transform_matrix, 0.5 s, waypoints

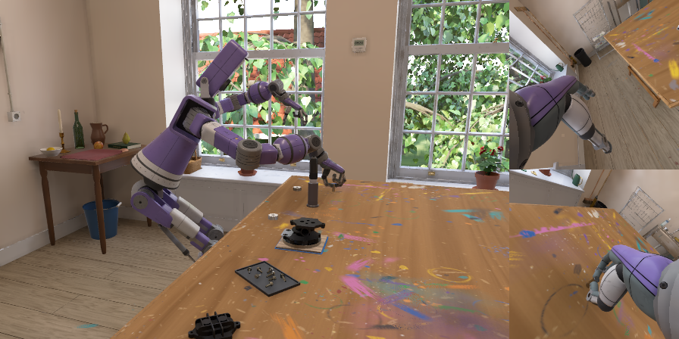R 659 -258 787, 0 0 -100, 100 -4 0, 1, tips 18 35 106, 19 58 107, 7 45 63, -10 44 55. L 561 291 1004, 0 0 -100, -97 26 0, 96, tips 15 11 123, 24 -102 125, 6 -104 125, -10 -40 65. Base. Camera 263 -1906 1256, 3 97 -22, 100 -4 -1
right matrix: 0.038 0.999 0.004 0.659 0.999 -0.038 -0.001 -0.258 -0.001 0.004 -1.000 0.787; gripper: 0.001; thumb: 0.018 0.035 0.106; index: 0.019 0.058 0.107; middle: 0.007 0.045 0.063; ring: -0.010 0.044 0.055
left matrix: -0.256 -0.967 0.002 0.561 -0.967 0.256 -0.003 0.291 0.003 -0.003 -1.000 1.004; gripper: 0.096; thumb: 0.015 0.011 0.123; index: 0.024 -0.102 0.125; middle: 0.006 -0.104 0.125; ring: -0.010 -0.040 0.065
base: 0.000 0.000 0.000

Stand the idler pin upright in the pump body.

right matrix: -0.258 0.966 0.008 0.641 0.966 0.258 0.001 -0.292 -0.001 0.008 -1.000 0.963; gripper: 0.000; thumb: 0.019 0.041 0.103; index: 0.020 0.052 0.104
left matrix: -0.256 -0.967 0.003 0.561 -0.967 0.256 -0.004 0.291 0.003 -0.003 -1.000 1.004; index: 0.024 -0.104 0.125; ring: -0.010 -0.041 0.065
